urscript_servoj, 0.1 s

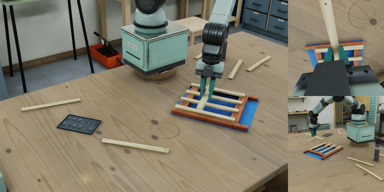R joints -34 63 -60 108 68 48 -5, 479 -120 142, 7 -12 -99, -82 -57 1, 20. Camera 1258 -960 778, -71 50 -50, 58 82 0
servoj([-0.5876, 1.0916, -1.0520, 1.8783, 1.1933, 0.8430, -0.0854])
rq_move(199)

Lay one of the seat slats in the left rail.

servoj([-0.5757, 1.1100, -1.0485, 1.8624, 1.1876, 0.9081, 0.0772])
rq_move(255)
